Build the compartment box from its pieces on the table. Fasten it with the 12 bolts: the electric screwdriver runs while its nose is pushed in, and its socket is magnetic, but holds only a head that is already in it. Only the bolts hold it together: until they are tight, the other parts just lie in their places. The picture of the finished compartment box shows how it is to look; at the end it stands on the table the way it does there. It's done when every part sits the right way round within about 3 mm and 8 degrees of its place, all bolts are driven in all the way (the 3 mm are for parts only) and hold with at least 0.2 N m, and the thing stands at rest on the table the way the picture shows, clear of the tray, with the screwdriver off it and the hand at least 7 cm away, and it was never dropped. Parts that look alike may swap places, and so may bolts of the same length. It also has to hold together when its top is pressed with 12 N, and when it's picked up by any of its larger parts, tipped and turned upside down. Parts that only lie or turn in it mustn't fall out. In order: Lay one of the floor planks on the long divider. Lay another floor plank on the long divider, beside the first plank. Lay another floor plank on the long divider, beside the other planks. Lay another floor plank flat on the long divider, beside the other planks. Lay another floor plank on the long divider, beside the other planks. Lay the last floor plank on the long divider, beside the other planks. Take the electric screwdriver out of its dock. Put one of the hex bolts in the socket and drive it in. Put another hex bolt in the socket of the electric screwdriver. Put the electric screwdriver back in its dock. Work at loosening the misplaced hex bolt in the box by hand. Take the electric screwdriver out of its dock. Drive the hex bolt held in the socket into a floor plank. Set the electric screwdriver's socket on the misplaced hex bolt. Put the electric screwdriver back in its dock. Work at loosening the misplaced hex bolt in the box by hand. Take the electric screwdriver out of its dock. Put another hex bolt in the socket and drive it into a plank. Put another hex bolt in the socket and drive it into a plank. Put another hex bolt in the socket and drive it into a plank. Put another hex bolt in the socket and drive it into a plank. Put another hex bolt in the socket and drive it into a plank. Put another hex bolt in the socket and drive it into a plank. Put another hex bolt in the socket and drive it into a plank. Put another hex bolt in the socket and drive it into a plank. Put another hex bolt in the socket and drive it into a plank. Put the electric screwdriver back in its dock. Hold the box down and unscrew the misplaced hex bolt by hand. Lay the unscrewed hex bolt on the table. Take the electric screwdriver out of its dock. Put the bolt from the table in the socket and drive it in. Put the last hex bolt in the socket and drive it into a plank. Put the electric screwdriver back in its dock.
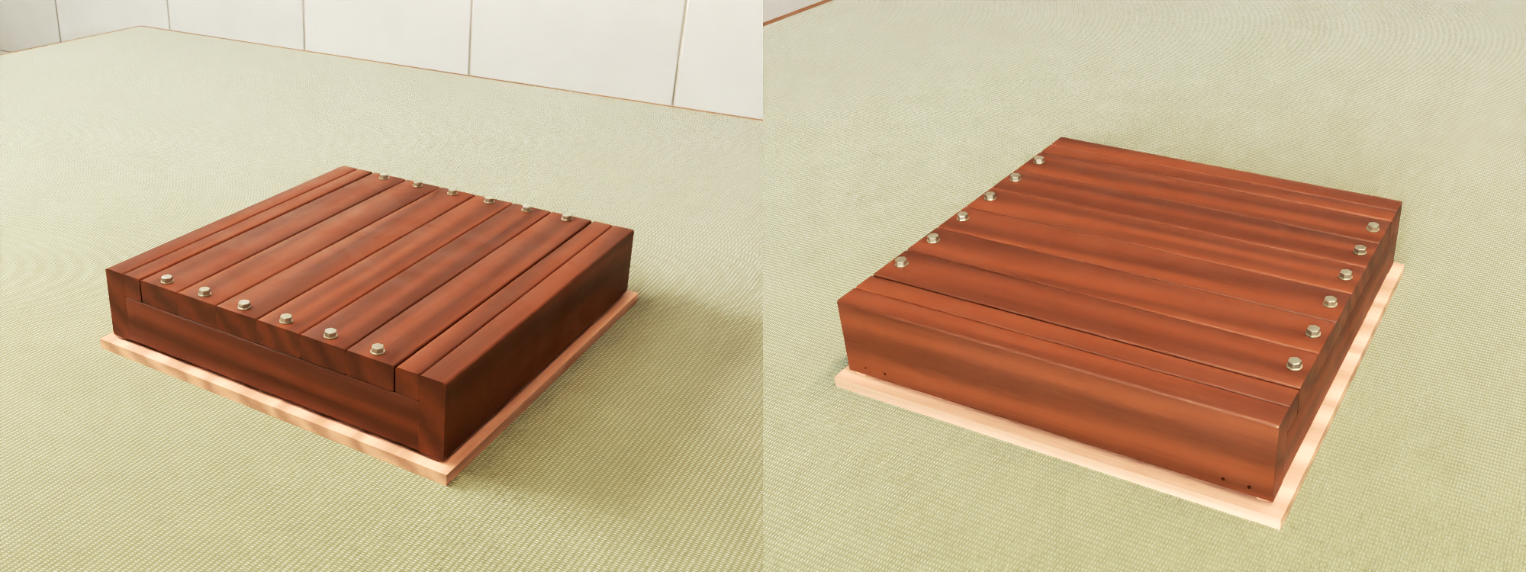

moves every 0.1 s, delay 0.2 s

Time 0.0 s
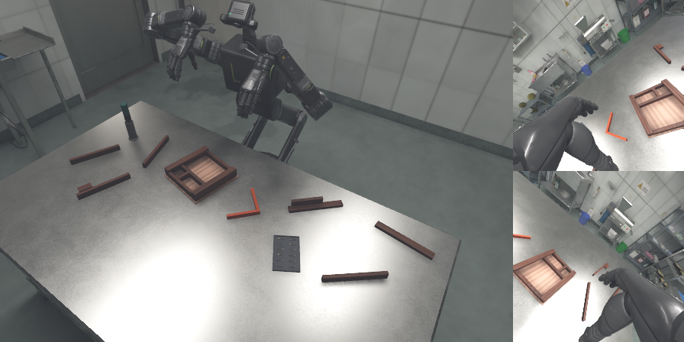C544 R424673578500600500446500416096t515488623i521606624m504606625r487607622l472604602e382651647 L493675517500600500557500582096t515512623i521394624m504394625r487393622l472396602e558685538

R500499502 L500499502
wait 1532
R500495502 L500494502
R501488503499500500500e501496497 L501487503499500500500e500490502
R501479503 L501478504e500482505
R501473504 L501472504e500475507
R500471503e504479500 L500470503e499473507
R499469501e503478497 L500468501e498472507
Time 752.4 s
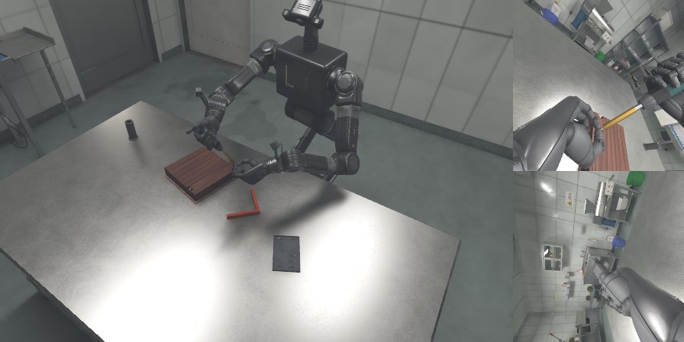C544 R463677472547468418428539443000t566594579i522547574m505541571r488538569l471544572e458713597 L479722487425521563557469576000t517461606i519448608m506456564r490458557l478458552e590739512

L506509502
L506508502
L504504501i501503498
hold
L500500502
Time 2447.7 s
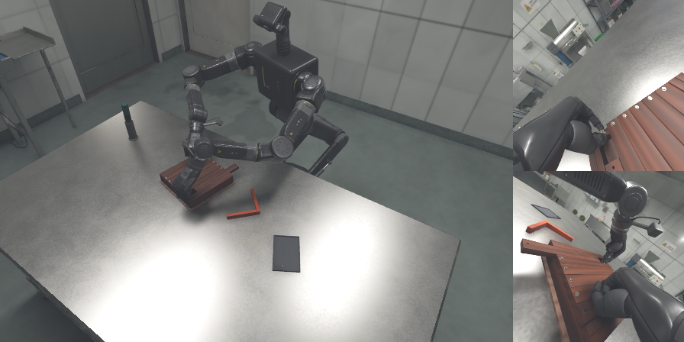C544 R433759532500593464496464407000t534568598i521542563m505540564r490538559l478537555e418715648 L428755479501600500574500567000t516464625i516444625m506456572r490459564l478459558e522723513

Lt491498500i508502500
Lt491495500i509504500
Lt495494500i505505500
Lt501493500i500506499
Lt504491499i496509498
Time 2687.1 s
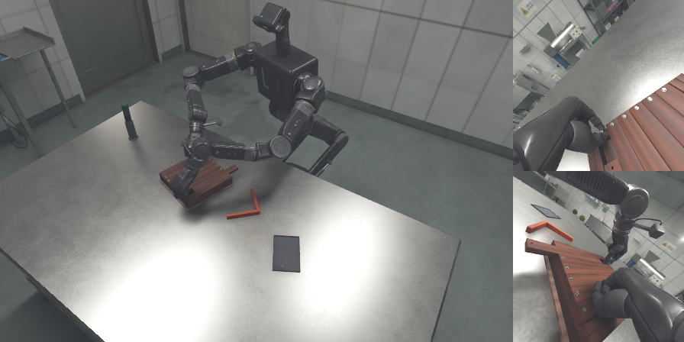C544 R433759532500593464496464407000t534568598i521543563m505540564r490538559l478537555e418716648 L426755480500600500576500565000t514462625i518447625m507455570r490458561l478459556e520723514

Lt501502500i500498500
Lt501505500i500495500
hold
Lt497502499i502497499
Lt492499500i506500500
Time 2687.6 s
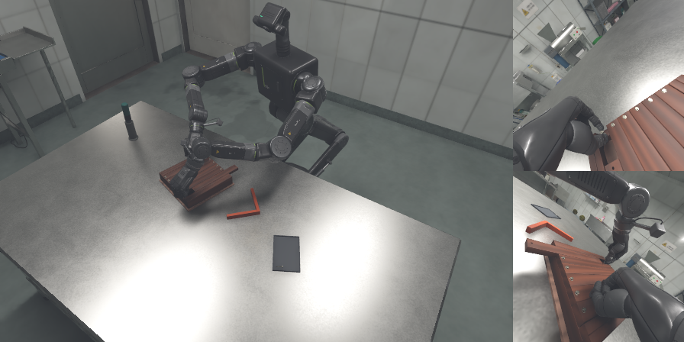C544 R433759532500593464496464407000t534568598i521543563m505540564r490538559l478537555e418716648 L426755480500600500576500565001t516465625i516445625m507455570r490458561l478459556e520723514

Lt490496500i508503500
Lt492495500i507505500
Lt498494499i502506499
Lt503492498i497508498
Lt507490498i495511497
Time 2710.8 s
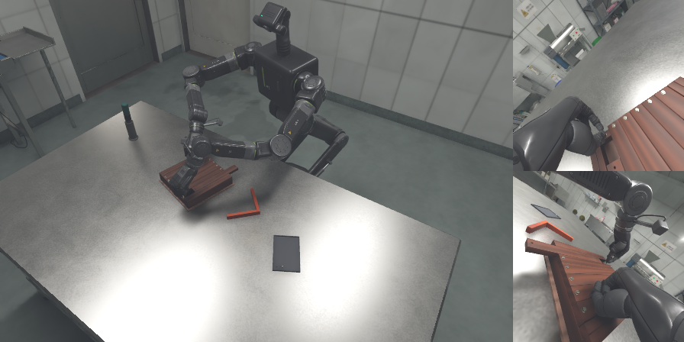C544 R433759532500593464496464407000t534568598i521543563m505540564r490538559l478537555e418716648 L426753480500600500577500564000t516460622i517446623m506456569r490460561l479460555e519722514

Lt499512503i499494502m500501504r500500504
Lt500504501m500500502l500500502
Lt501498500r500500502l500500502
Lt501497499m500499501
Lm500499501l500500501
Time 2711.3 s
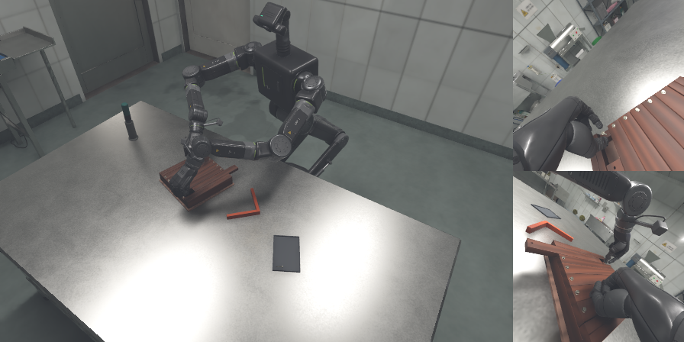C544 R433759532500593464496464407000t534568598i521543563m505540564r490538559l478537555e418716648 L426753480500600500577500564007t514471625i516439625m506458573r491460564l479461558e519722514

hold
hold
hold
hold
hold
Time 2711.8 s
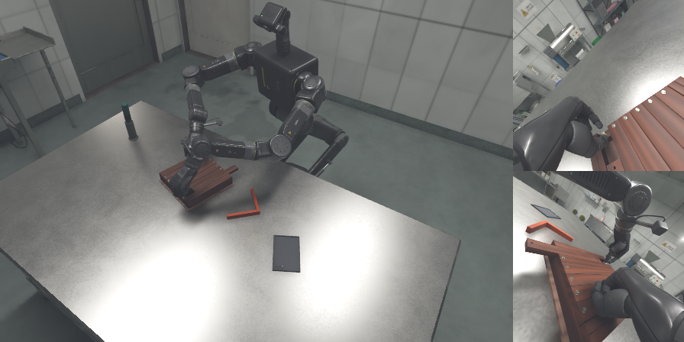C544 R433759532500593464496464407000t534568598i521543563m505540564r490538559l478537555e418716648 L426753480500600500577500564005t515468624i516439625m506457574r491460566l479461559e519722514

L500500500
L500501500
L500502499
L501503499500499500500
L501503499
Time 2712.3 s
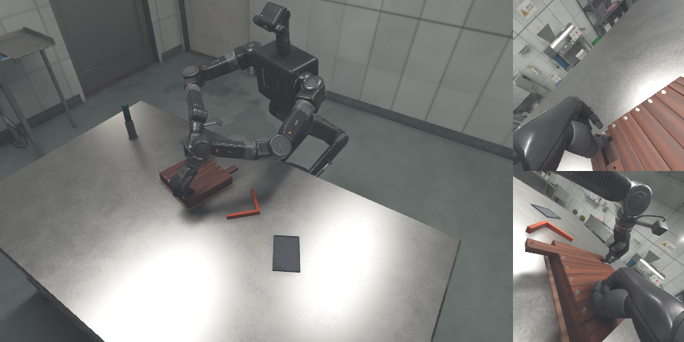C544 R433759532500593464496464407000t534568598i521543563m505540564r490538559l478537555e418716648 L426754480500600500577500564005t515468624i516439625m506457574r491460566l479461559e519722514

L501502500
L500502500
L500501500
hold
hold
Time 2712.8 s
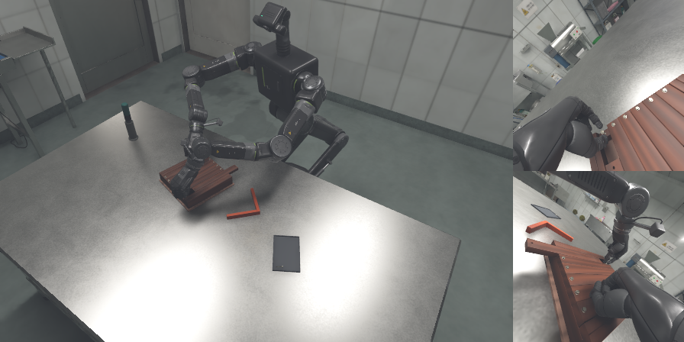C544 R433759532500593464496464407000t534568598i521543563m505540564r490538559l478537555e418716648 L426755479500600500576500565005t515468624i516439625m506457574r491460566l479461559e520723514

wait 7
L500499500
Rt499487510
L500498501
hold
hold
Rt498487510
hold
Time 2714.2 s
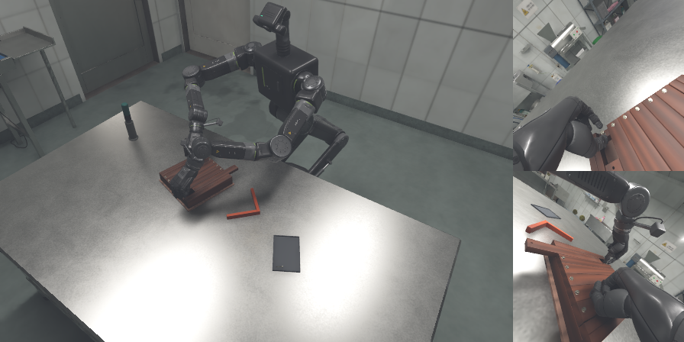C544 R433759532500593464496464407000t534568598i521543563m505540564r490538559l478537555e418716648 L426755479500600500576500565005t515468624i516439625m506457574r491460566l479461559e520723514

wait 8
Lt500498500i500502500
Lt500495500i501505500
hold
Lt499495500i500505500
Lt500501500i500505500
Li500505500
Lt501495498i501504498
Rt497487510 Lt501489497i501507497m500500497r499499498l500500498
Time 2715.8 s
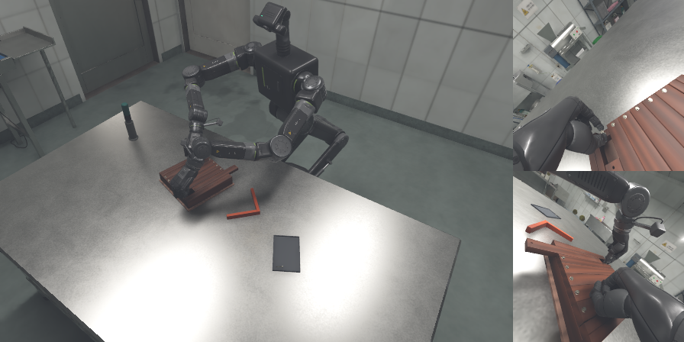C544 R433759532500593464496464407000t534568598i521543563m505540564r490538559l478537555e418716648 L426755480500600500576500565000t515464625i516444626m506457574r491460566l479461559e520723514

Lt501489497i502508496r500500497l501500497
Lm500500497r500500497
Lm500500497r500500497l501499497
Li501508497m500500497r500500497
Lm500500497r500500497l500500498
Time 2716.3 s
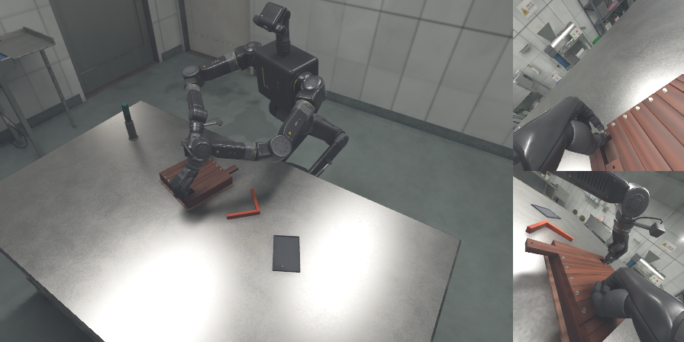C544 R434759532500593464496464407000t534568598i521543563m505540564r490538559l478537555e418716648 L426755479500600500576500565000t514463624i517446625m506456571r490460563l479461557e520723514

Lm500500497r500500497l500500498
Lm500500497l500500498
Lm500500497r500499498l500499498
Rt498488510 Lt503491498m500500497
Lr499499499l500499499
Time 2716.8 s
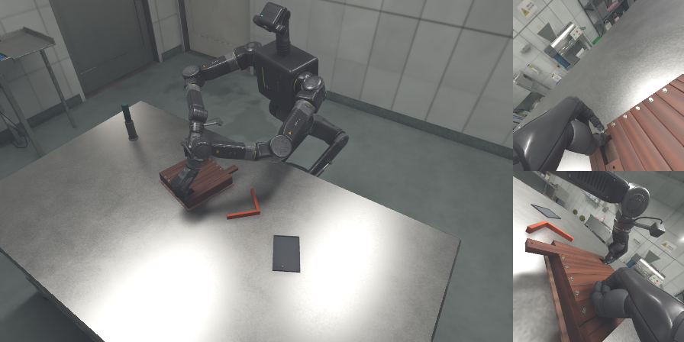C544 R434759532500593464496464407000t534568598i521543563m505540564r490538559l478537555e418716648 L426755479500600500576500565000t514463624i517446625m506456567r490460558l479460553e520723514

Lm500499498r499499499l500499499
hold
Lr500499499
Li501507498r500499499
hold
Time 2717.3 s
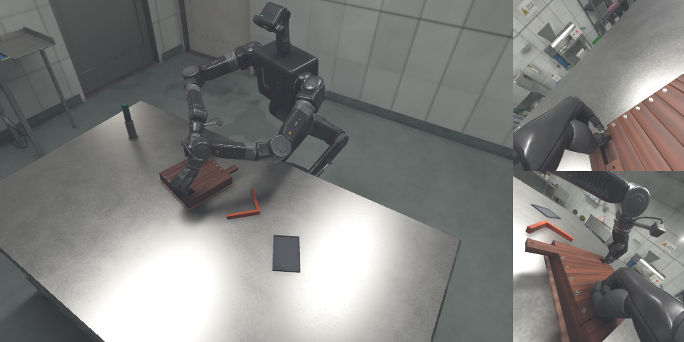C544 R433759532500593464496464407000t534568598i521543563m505540564r490538559l478537555e418716648 L426755479500600500576500565000t515463625i517446625m506455563r490458557l478459551e520723514

Lr500499499
Lt503491497
Li501508497
Lt502490497i501509497
Lt500497499i501503499m500500501r500500501l500500501
Lt499505500i501495500m500500502r500501502l500501502
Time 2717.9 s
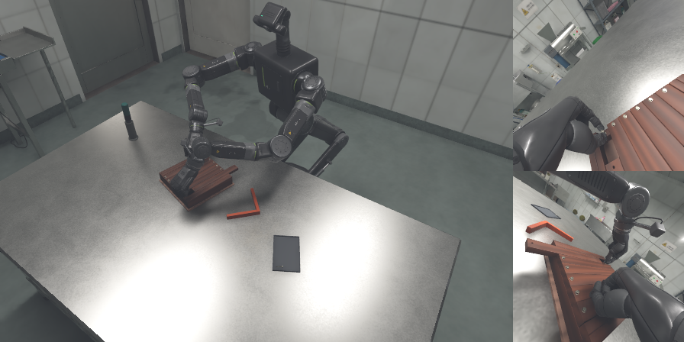C544 R433759532500593464496464407000t534568598i521543563m505540564r490538559l478537555e418716648 L426755479500600500576500565000t515463624i517446626m506455563r490457556l478458551e520723514

Lt498504500i502496500m500500503r500501503
Lt495502500i504498500m500500503l501501502
Lt493498500i507502500r500500502
Lt492495500i507504500m500500502l501500502
Rt498488509 Lt495494500i504505500r500500501
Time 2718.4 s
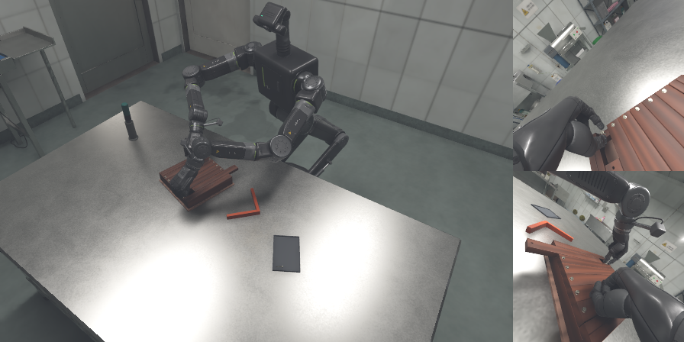C544 R433759532500593464496464407000t534568598i521543563m505540564r490538559l478537555e418716648 L426755480500600500576500565003t512467625i519442626m506455566r490458559l478460553e520722514

Lt500493499i499506499r500500501l500500501
Lt505491499i496510498m500500501
Lt507490498i495511497
Lt507494499i497506498r500500501l500500501
Lt507495499m500500501
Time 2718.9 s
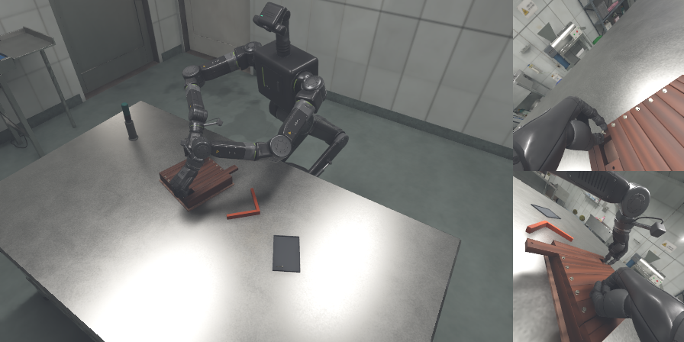C544 R433759532500593464496464407000t534568598i521543563m505540564r490538559l478537555e418716648 L426755479500600500576500565000t509461625i524449626m506455568r490458560l479460555e520722514

Li498505498
Lt507493498
Lt507492497i497506497
Lt508491497
Lt508490497i498506497
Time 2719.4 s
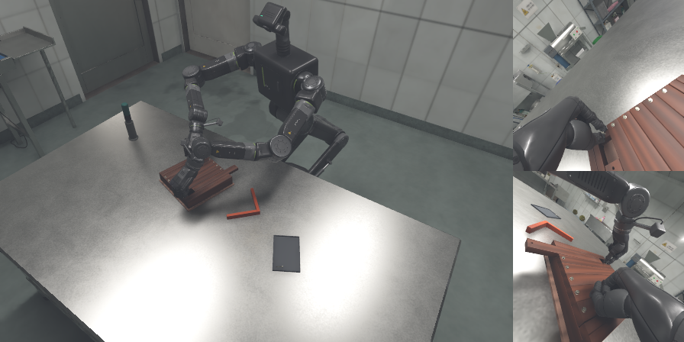C544 R433759532500593464496464407000t534568598i521543563m505540564r490538559l478537555e418716648 L426755479500600500576500565000t510462625i521449626m506455569r490458561l478460556e520723514

Li499507497
Li500507497
Lt503500499i499496500
Lt502503499i499493500
Lt500503499i499493500
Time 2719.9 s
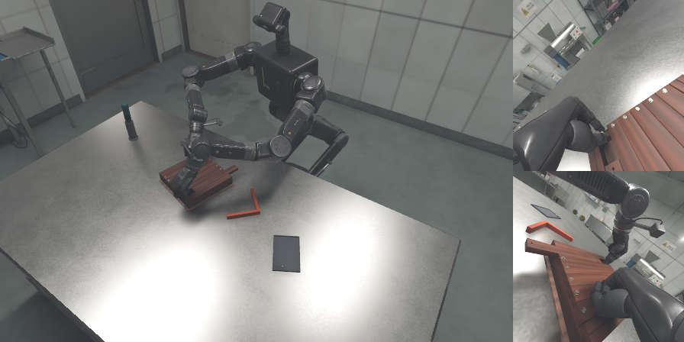C544 R433759532500593464496464407000t534568598i521543563m505540564r490538559l478537555e418716648 L426755479500600500576500565000t515464626i517448626m506455569r490458561l478460556e520723514

Lt496502499i502496499
Lt492499500i507499500
Lt490496500i509503500
Lt492494500i507505500
Lt498493500i502506499
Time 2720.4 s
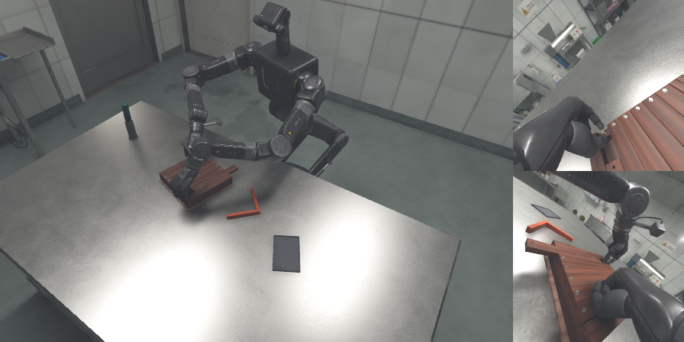C544 R433759532500593464496464407000t534568598i521543563m505540564r490538559l478537555e418716648 L426755479500600500576500565004t512467624i519442626m506455569r490458561l478460556e520723514

Rt498489510 Lt503491499i497508498
Lt506490498i495511497
Lt507494499i496507498
hold
Lt507495499
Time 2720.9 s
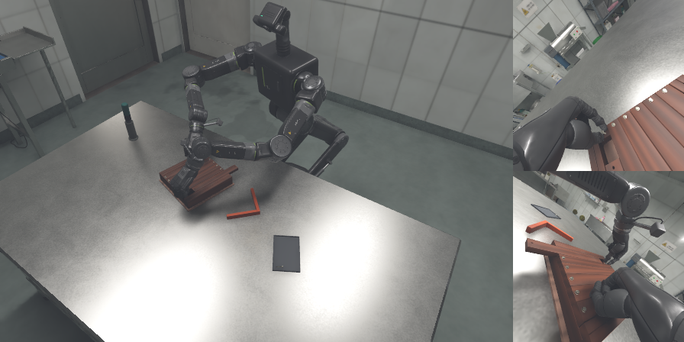C544 R433759532500593464496464407000t534568598i521543563m505540564r490538559l478537555e418716648 L426755479500600500576500565000t509460625i523449625m506455569r490458561l478460556e520722514

Lt507494498i498506498
Li497507497
Lt506492497
Lt506491497i498508497
hold
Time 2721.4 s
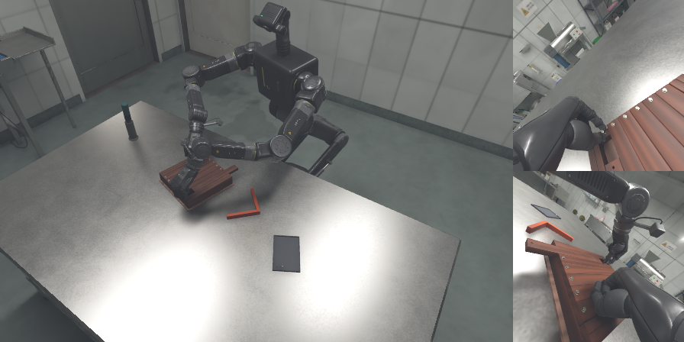C544 R433759532500593464496464407000t534568598i521543563m505540564r490538559l478537555e418716648 L426755479500600500576500565000t512462625i520447626m506455569r490458561l478460556e520723514

hold
Lt502501500i499499500
Lt502504500i499496500
Lt502505500i499495500
Rt498488509 Lt499503499i501496499
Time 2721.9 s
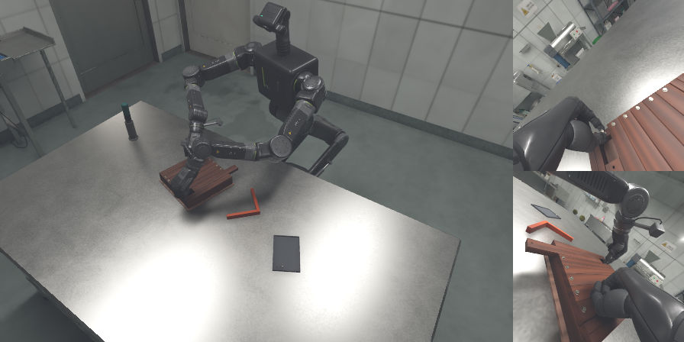C544 R433759532500593464496464407000t534568599i521543563m505540564r490538559l478537555e418716648 L426755479500600500576500565000t514463625i517446626m506455569r490458561l478460556e520723514

Lt494501500i505499500
Lt490497500i508502500
Lt490495500i508505500
Lt496494499i504506499
Lt502492499i499507499
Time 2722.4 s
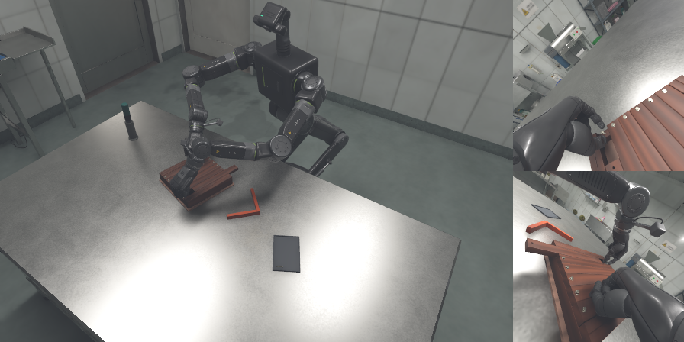C544 R433759532500593464496464407000t534568598i521543563m505540564r490538559l478537555e418716648 L426755480500600500576500565003t510467625i521442626m506455569r490458561l478460556e520722514

Lt505490498i495510497
Lt507490498i495511497
Lt507494499i497505498
Li498505498
Lt507494498
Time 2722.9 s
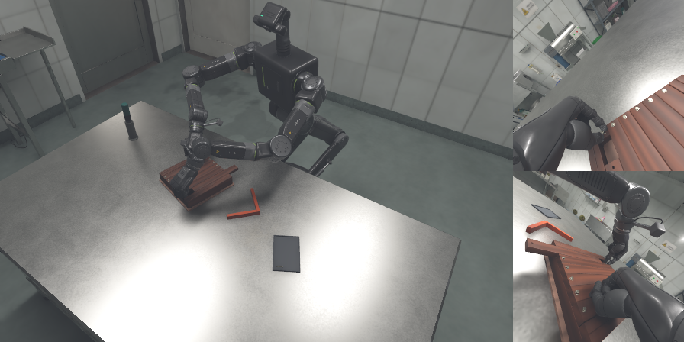C544 R433759532500593464496464407000t534568598i521543563m505540564r490538559l478537555e418716648 L426755480500600500576500565000t509460625i523449625m506455569r490458561l478460556e520723514

Li498507497
Lt506492497i497507497
Lt506491497i497508497
Lt506491497
hold
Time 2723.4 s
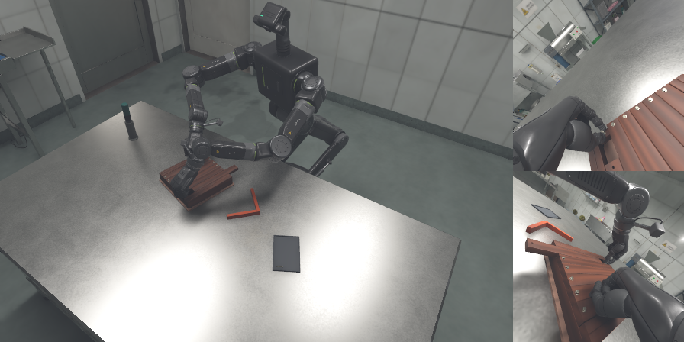C544 R433759532500593464496464407000t534568598i521543563m505540564r490538559l478537555e418716648 L426755479500600500576500565000t512462625i520447626m506455569r490458561l478460556e520723514

Lt505490497
Lt502502500i499497500
Lt502505500i499494500
Lt501505500
Lt496502500i503497500
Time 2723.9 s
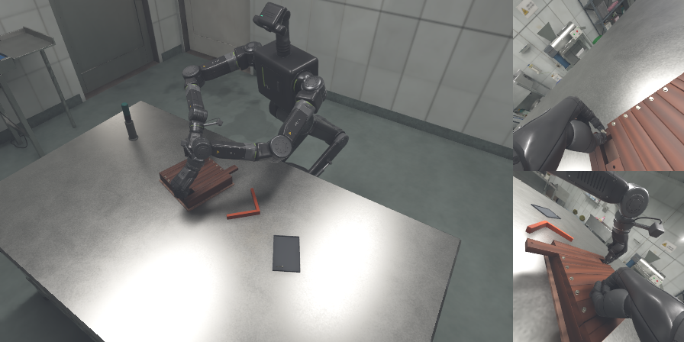C544 R433759532500593464496464407000t534568598i521543563m505540564r490538559l478537555e418716648 L426755479500600500576500565000t515463625i517446626m506455569r490458561l478460556e520723514

Lt492499500i508501500
Lt490495500i509504500
Lt493494500i506506500
Lt499493499i501507499
Lt504491498i496509497
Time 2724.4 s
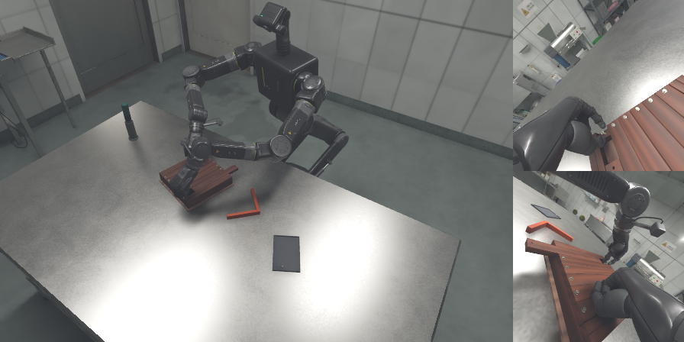C544 R433759532500593464496464407000t534568598i521543563m505540564r490538559l478537555e418716648 L426755480500600500576500565002t508466625i524443626m506455569r490458561l478460556e520722514

Lt506490498i494511497
Lt507495499i496506498
Lt507495499i498505498
Lt507494499
Lt507493498i498505498
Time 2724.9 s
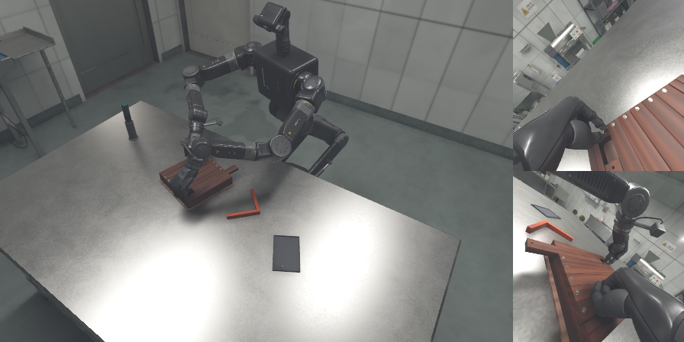C544 R433759532500593464496464407000t534568598i521543563m505540564r490538559l478537555e418716648 L426755480500600500576500565000t509460625i522448626m506455569r490458561l478460556e520723514

Lt508492497i498505497
Lt508491497i498506497
Li498506497
Lt506489496
hold
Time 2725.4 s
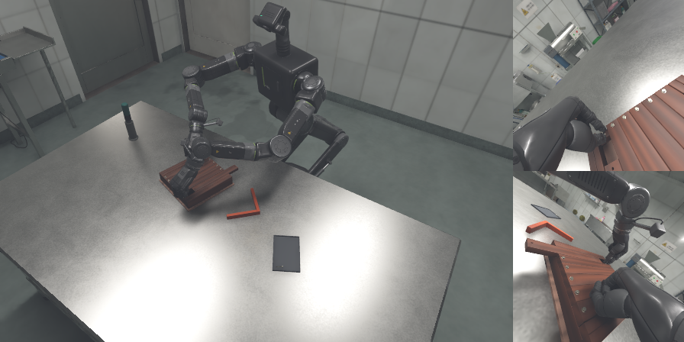C544 R433759532500593464496464407000t534568598i521543563m505540564r490538559l478537555e418716648 L426755480500600500576500565000t512464625i519449626m506455569r490458561l478460556e520723514

Lt498501499i499496500
Lt497506500i499492500
Rt498488510 Lt497507500i499491500
Lt496503500i502495499
Lt492500500i506499500
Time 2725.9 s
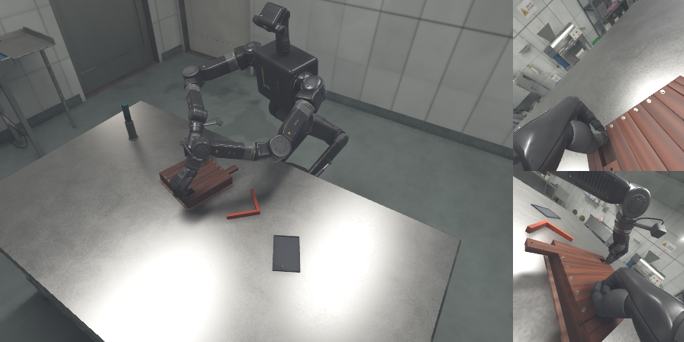C544 R433759532500593464495464407000t534568598i521543563m505540564r490538559l478537555e418716648 L426755480500600500576500565000t518464625i516446626m506455569r490458561l478460556e520723514

Lt490496500i509503500
Lt491494500i508505500
Lt497494500i503506500
Lt502492499i498508499
Lt505490498i494511497
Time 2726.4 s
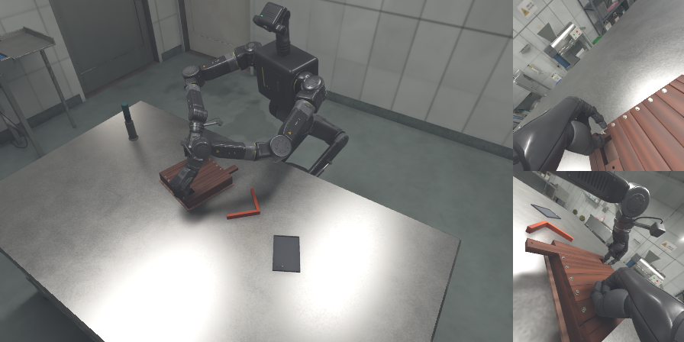C544 R433759532500593464496464407000t534568598i521543563m505540564r490538559l478537555e418716648 L426755480500600500576500565000t508465625i525444625m506455569r490458561l478460556e520723514

Lt507493499i495508497
Li497505498
Li498505498
Lt507493498i498506498
hold
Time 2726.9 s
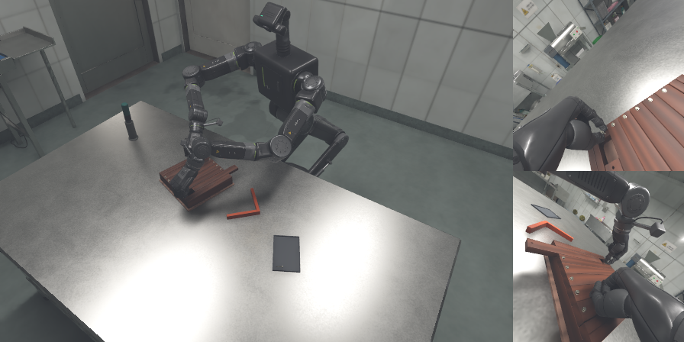C544 R433759532500593464496464407000t534568598i521543563m505540564r490538559l478537555e418716648 L426755480500600500576500565000t510461625i522449626m506455569r490458561l478460556e520723514

Lt507492497i498507497
hold
Li498508496
Lt505490497
Lt501500499i498499500
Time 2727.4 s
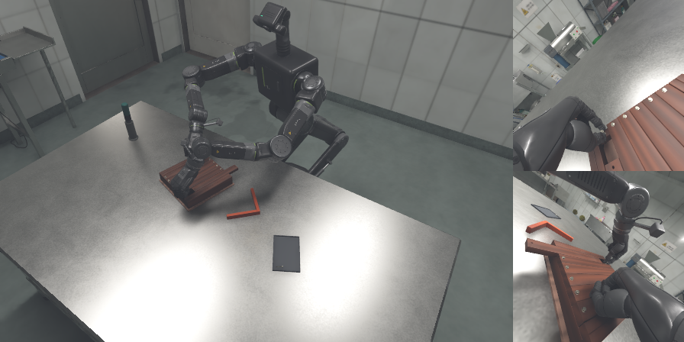C544 R433759532500593464496464407000t534568598i521543563m505540564r490538559l478537555e418716648 L426755479500600500576500565000t514462625i519447626m506455569r490458561l478460556e520723514

Lt501503499i499496500
Lt501505499i499495500
Lt499503500i500496500
Lt495501500i504498500
Lt491497500i508502500
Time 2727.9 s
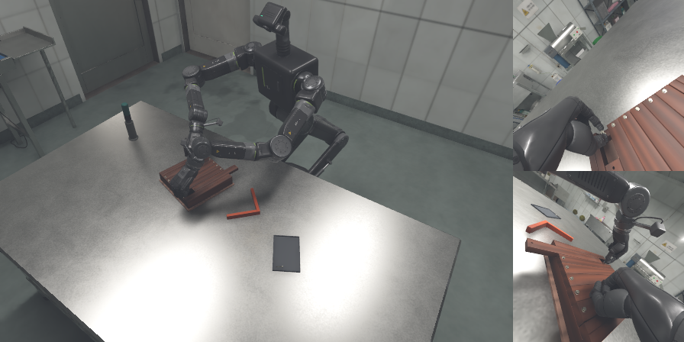C544 R433759532500593464496464407000t534568598i521543563m505540564r490538559l478537555e418716648 L426754479500600500576500565002t516466624i516444625m506455569r490458561l478460556e520722514

Lt490494500i509505500
Lt494494500i505506500
Lt500493499i500507499
Lt505491499i496510498
Lt507490498i495511497
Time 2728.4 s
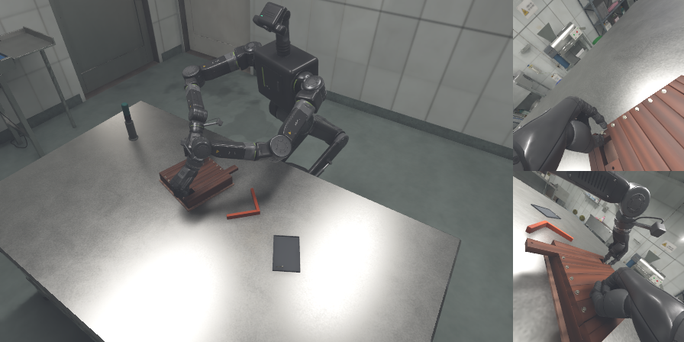C544 R433759532500593464496464407000t534568598i521543563m505540564r490538559l478537555e418716648 L426755480500600500576500565000t507464625i526445626m506455569r490458561l478460556e520722514

Lt507494499i496506498
Li497505498
Lt507494499
Lt507493498
Lt508492497i498506497
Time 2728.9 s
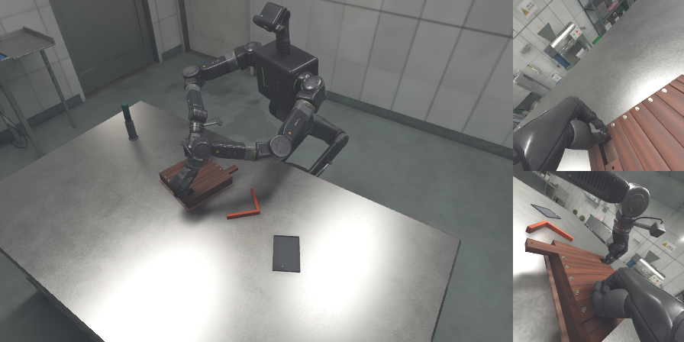C544 R433759532500593464496464407000t534568598i521543563m505540564r490538559l478537555e418716648 L426755480500600500576500565000t510461625i521449626m506455569r490458561l478460556e520723514

Lt508491497i498506497
Li498507497
Lt507489497i499507497
Lt506489496
Lt502500499i499496500
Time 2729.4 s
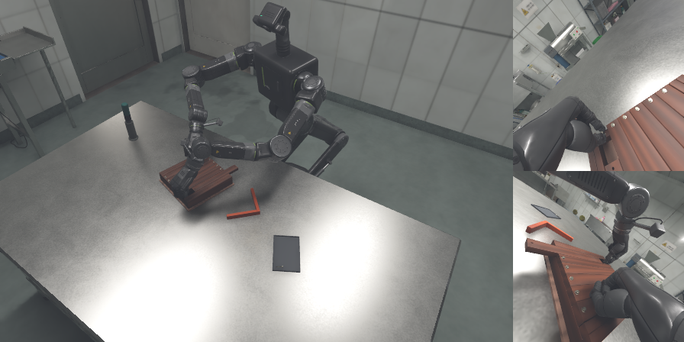C544 R433759532500593464496464407000t534568598i521543563m505540564r490538559l478537555e418716648 L426755479500600500576500565000t513464625i518449626m506455569r490458561l478460556e520723514

Lt501503499i499493500
Li499493500
Lt497502500i502496499
Lt492499500i506499500
Lt490496500i509503500
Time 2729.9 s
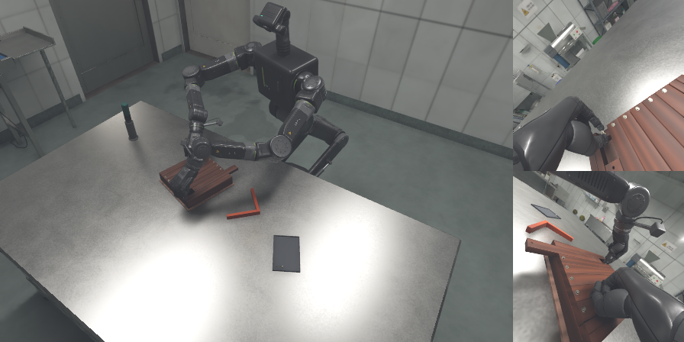C544 R433759532500593464496464407000t534568598i521543563m505540564r490538559l478537555e418716648 L426755479500600500576500565002t516466625i516444626m506455569r490458561l478460556e520723514

Lt492494500i508505500
Lt498493499i502506499
Lt503491499i497508498
Lt506490498i494511497
Lt508494499i496507498
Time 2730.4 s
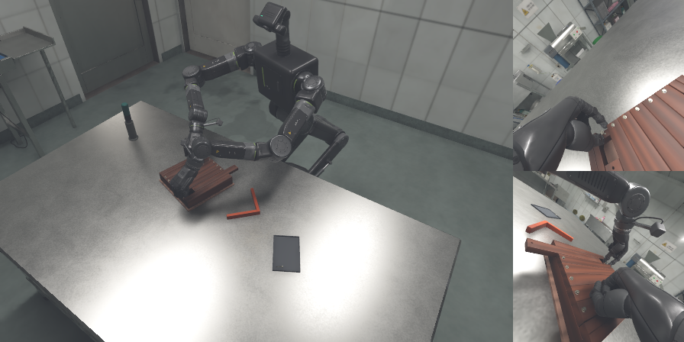C544 R433759532500593464496464407000t534568598i521543563m505540564r490538559l478537555e418716648 L426755479500600500576500565000t508463625i526445626m506455569r490458561l478460556e520722514

hold
hold
Lt507495498i498506497
Lt506493497i497507497
Lt506492497
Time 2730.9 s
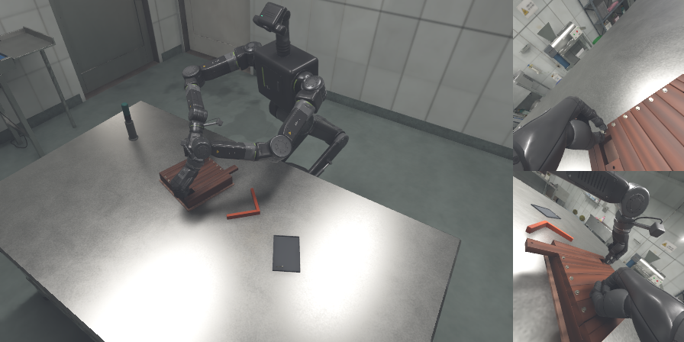C544 R433759532500593464496464407000t534568598i521543563m505540564r490538559l478537555e418716648 L426755479500600500576500565000t511461625i522448626m506455569r490458561l478460556e520723514

Lt506491497i498508497
Lt506491497
Rt498488509
Lt502501500i499499500
Lt502504500i499496500
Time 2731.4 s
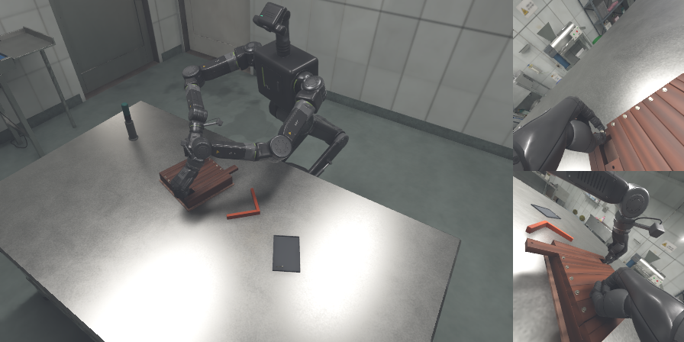C544 R433759532500593464496464407000t534568598i521543563m505540564r490538559l478537555e418716648 L426755479500600500576500565000t514462625i517447626m506455569r490458561l478460556e520723514

Lt502505500i499495500
Lt499503500i501496500
Lt494501500i505499500
Lt490497500i508502500
Lt490494500i508505500
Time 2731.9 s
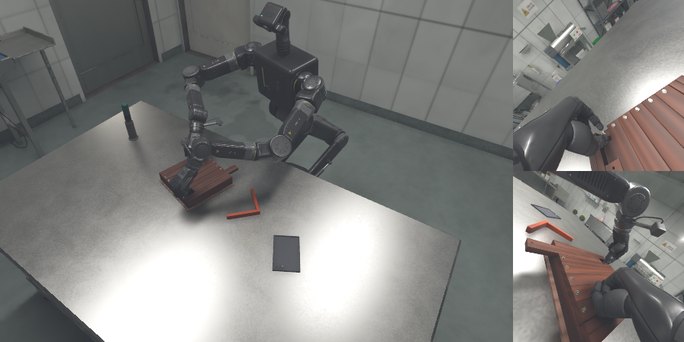C544 R433759532500593464496464407000t534568598i521543563m505540564r490538559l478537555e418716648 L426754480500600500576500565004t516467625i516442626m506455569r490458561l478460556e520722514

Lt495493500i504505500
Lt501492499i499507499
Lt506490498i496510497
Lt507490498i495511497
Lt507495499i497505499
